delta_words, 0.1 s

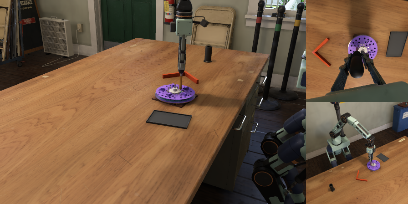R 120 363 1158, 0 100 1, -4 1 -100, 32. Base. Camera 509, 0 42 91, 100 -1 0

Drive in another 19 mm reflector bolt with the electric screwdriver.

R down 1 tipaway 0 close 32 B500500500
